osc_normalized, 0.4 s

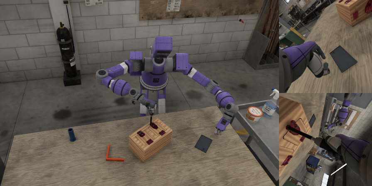R 553 -60 305, 92 21 -32, -24 97 -7, 0, tips 65 96 78, 21 30 72, 6 27 61, -11 24 56. L 553 439 130, 0 1 -100, -76 65 1, 7, tips 17 -31 106, 18 -63 108, 6 -43 74, -10 -40 66. Base. Camera 1588 -211 1386, -76 3 -64, 2 100 3

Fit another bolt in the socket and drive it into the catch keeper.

[0.013, 0.021, -0.001, 0.000, 0.000, 0.000, 1.00, 0.000, 0.000, 0.000, 0.000, 0.000, 0.000, 0.000, 0.000, 0.000, 0.000, 0.000, 0.000, 0.000, 0.000, 0.000, 0.000, 0.000, 0.000, 0.85, 0.000, 0.000, 0.000, 0.000, 0.000, 0.000, 0.000, 0.000, 0.000, 0.000, 0.000, 0.000, 0.000, 0.000, 0.000]
